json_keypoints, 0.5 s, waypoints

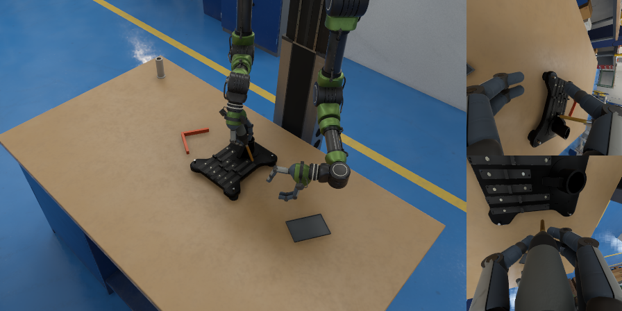R 389 77 212, -22 22 -95, -97 -10 21, 18, tips 0 -22 144, 12 13 146, -12 14 147. L 457 294 153, 53 -54 -66, 18 -69 70, 59, tips 0 39 138, 12 -38 139, -12 -38 139. Base. Camera 1298 857 1330, -52 -48 -71, -69 72 2
{"right": {"points": [416.3, 50.6, 325.5, 408.2, 78.7, 207.5, 370.7, 75.0, 215.5], "thumb": [0.0, -21.9, 143.8], "index": [11.5, 13.0, 145.9], "middle": [-11.5, 14.2, 146.9]}, "left": {"points": [393.4, 358.3, 232.1, 463.7, 266.6, 181.0, 449.5, 321.2, 125.1], "thumb": [0.0, 38.8, 137.5], "index": [11.5, -37.7, 138.6], "middle": [-11.5, -38.0, 138.6]}, "base": [0.0, 0.0, 0.000]}

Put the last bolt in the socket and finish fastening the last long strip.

{"right": {"points": [356.6, 88.7, 322.3, 360.0, 91.4, 201.8, 337.2, 86.0, 203.3], "thumb": [0.0, 0.3, 134.2], "index": [11.5, -2.8, 138.8], "middle": [-11.5, -5.9, 137.8]}, "left": {"points": [422.0, 365.1, 244.6, 492.5, 273.2, 193.8, 478.1, 328.1, 137.4], "thumb": [0.0, 39.0, 137.6], "index": [11.5, -38.3, 138.1], "middle": [-11.5, -38.3, 138.6]}, "base": [0.0, 0.1, 0.000]}
